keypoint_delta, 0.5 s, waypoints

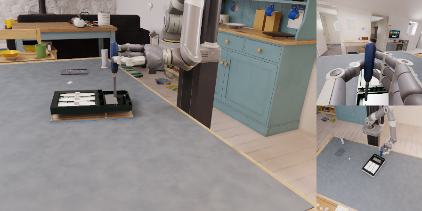R -145 257 1101, -99 3 -14, -14 0 99, 21, tips 0 -23 175, 30 22 177, 0 21 177, -30 20 177. Base. Camera 490, 2 37 93, 100 -5 0

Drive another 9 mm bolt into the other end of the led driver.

R506523497499499508501497480t500519492i500492498m500490496r500489497 B500500499
